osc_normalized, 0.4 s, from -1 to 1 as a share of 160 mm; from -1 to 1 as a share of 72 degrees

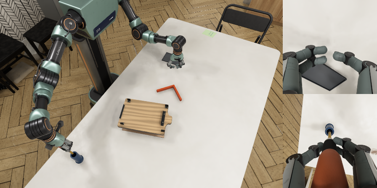R 409 -731 225, 0 2 -100, 94 34 1, 18, tips 0 -20 145, 12 15 146, -12 16 146. L 594 135 42, 0 0 -100, -75 -67 0, 11, tips 0 15 130, 12 -13 131, -12 -13 131. Base. Camera 912 -758 1088, -33 45 -83, 85 52 -5

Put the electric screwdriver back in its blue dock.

[-0.002, -0.012, -0.264, -0.006, 0.002, 0.000, 0.95, 0.000, 0.000, 0.000, 0.000, 0.000, 0.000, 0.000, 0.000, 0.000, 0.000, 0.000, 0.000, 0.000, 0.000, 0.000, 0.84, 0.000, 0.000, 0.000, 0.000, 0.000, 0.000, 0.000, 0.000, 0.000, 0.000, 0.000, 0.000]
